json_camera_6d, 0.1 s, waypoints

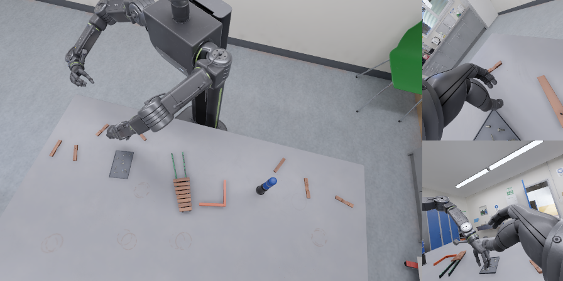R -585 -276 1048, 78 62 2, -31 42 -85, 34, tips 12 16 105, 20 63 106, 6 62 106, -8 34 55, -18 33 50. L -471 -25 1137, -5 40 91, 89 44 -14, 33, tips 12 -16 104, 20 -63 105, 6 -62 106, -8 -34 56, -18 -33 50. Base. Camera 1137, 5 -40 -92
{"right": {"position": [-0.585, -0.276, 1.048], "rotation": [0.541, -0.660, -0.521, -0.310, 0.419, -0.853], "gripper": 0.034, "thumb": [0.012, 0.016, 0.105], "index": [0.020, 0.063, 0.106], "middle": [0.006, 0.062, 0.106], "ring": [-0.008, 0.034, 0.055], "little": [-0.018, 0.033, 0.050]}, "left": {"position": [-0.471, -0.025, 1.137], "rotation": [0.456, -0.806, 0.378, 0.889, 0.435, -0.143], "gripper": 0.033, "thumb": [0.012, -0.016, 0.104], "index": [0.020, -0.063, 0.105], "middle": [0.006, -0.062, 0.106], "ring": [-0.008, -0.034, 0.056], "little": [-0.018, -0.033, 0.050]}, "base": [0.000, 0.000, 0.000]}

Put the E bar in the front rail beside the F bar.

{"right": {"position": [-0.584, -0.275, 1.047], "rotation": [0.542, -0.660, -0.520, -0.309, 0.419, -0.854], "gripper": 0.034, "thumb": [0.012, 0.016, 0.105], "index": [0.020, 0.062, 0.106], "middle": [0.006, 0.062, 0.105], "ring": [-0.008, 0.034, 0.055], "little": [-0.018, 0.033, 0.050]}, "left": {"position": [-0.470, -0.025, 1.137], "rotation": [0.455, -0.806, 0.380, 0.889, 0.436, -0.140], "gripper": 0.034, "thumb": [0.012, -0.016, 0.104], "index": [0.020, -0.061, 0.105], "middle": [0.006, -0.061, 0.106], "ring": [-0.008, -0.034, 0.055], "little": [-0.018, -0.033, 0.049]}, "base": [0.018, -0.066, -0.109]}
